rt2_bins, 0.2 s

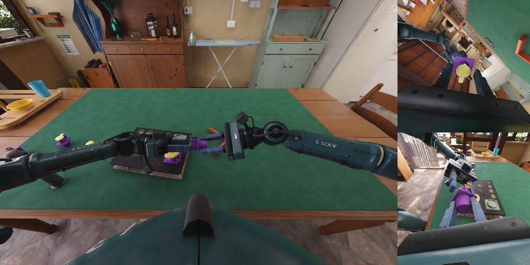R 398 -17 189, 9 94 -34, 97 0 25, 33. L 400 34 187, 0 -100 -1, 87 0 -50, 49. Base. Head 0 44. Camera 111 0 525, 72 0 -70, 0 -100 0

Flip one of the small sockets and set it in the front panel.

0 128 128 128 128 128 128 255 128 124 128 128 128 128 142 128 128 128 128 128
